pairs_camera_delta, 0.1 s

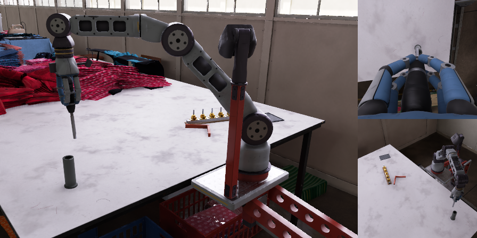R -376 -64 1130, 2 95 31, 57 24 -78, 4, tips 19 -10 146, 18 10 145, -18 10 145, -18 -11 146. Base. Camera 635, 2 -94 -33

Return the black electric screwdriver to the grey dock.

position x=-15 y=+24 z=-20 rotation rx=+1.1 ry=-2.0 rz=+1.4 grip=-4 thumb thumb_x=-3 thumb_y=+15 thumb_z=-8 index index_x=+8 index_y=-22 index_z=-12 middle middle_x=+8 middle_y=-22 middle_z=-12 ring ring_x=+8 ring_y=+24 ring_z=-13
